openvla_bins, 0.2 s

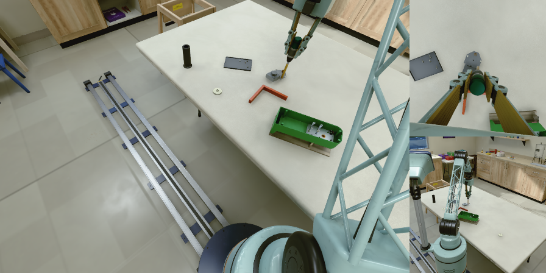R 394 -384 851, -1 54 84, 78 53 -33, 33. Base. Head 2 57. Camera 664, 0 -55 -84

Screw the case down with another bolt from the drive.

129 128 126 128 128 128 0 128 128 128 128 128
